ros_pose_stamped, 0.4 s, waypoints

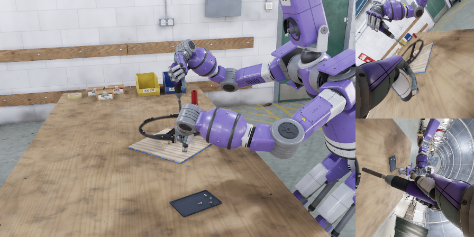R 629 -177 335, 82 35 -45, -40 92 -2, 0, tips 65 95 79, 21 39 85, 5 31 72, -11 25 54. L 604 66 133, 14 -23 -96, 12 97 -21, 0, tips 18 -40 107, 19 -52 108, 7 -45 63, -10 -43 56. Base. Camera 776 1213 646, -13 -94 -32, -99 15 -4
right_pose: {position: {x: 0.6287, y: -0.1775, z: 0.3351}, orientation: {x: -0.178, y: 0.834, z: 0.099, w: 0.513}}
right_gripper: {position: 0.0000}
right_thumb: {thumb_x: 0.0655, thumb_y: 0.0954, thumb_z: 0.0792}
right_index: {index_x: 0.0208, index_y: 0.0390, index_z: 0.0849}
right_middle: {middle_x: 0.0046, middle_y: 0.0309, middle_z: 0.0722}
right_ring: {ring_x: -0.0113, ring_y: 0.0247, ring_z: 0.0540}
left_pose: {position: {x: 0.6035, y: 0.0660, z: 0.1332}, orientation: {x: 0.054, y: 0.990, z: -0.110, w: 0.077}}
left_gripper: {position: 0.0000}
left_thumb: {thumb_x: 0.0177, thumb_y: -0.0396, thumb_z: 0.1066}
left_index: {index_x: 0.0191, index_y: -0.0517, index_z: 0.1082}
left_middle: {middle_x: 0.0069, middle_y: -0.0448, middle_z: 0.0628}
left_ring: {ring_x: -0.0102, ring_y: -0.0432, ring_z: 0.0558}
base: {forward: 0.0000, left: 0.0000, turn_left: 0.000}

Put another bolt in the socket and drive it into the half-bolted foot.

right_pose: {position: {x: 0.6700, y: -0.1027, z: 0.3251}, orientation: {x: -0.118, y: 0.881, z: 0.109, w: 0.445}}
right_thumb: {thumb_x: 0.0640, thumb_y: 0.0957, thumb_z: 0.0798}
right_index: {index_x: 0.0210, index_y: 0.0380, index_z: 0.0780}
right_middle: {middle_x: 0.0055, middle_y: 0.0343, middle_z: 0.0647}
right_ring: {ring_x: -0.0110, ring_y: 0.0288, ring_z: 0.0506}
left_pose: {position: {x: 0.5957, y: 0.0469, z: 0.1382}, orientation: {x: 0.188, y: 0.916, z: -0.222, w: 0.276}}
left_thumb: {thumb_x: 0.0192, thumb_y: -0.0510, thumb_z: 0.0995}
left_index: {index_x: 0.0224, index_y: -0.0386, index_z: 0.0982}
left_middle: {middle_x: 0.0068, middle_y: -0.0449, middle_z: 0.0633}
left_ring: {ring_x: -0.0102, ring_y: -0.0432, ring_z: 0.0561}
base: {forward: 0.0000, left: 0.0001, turn_left: 0.000}
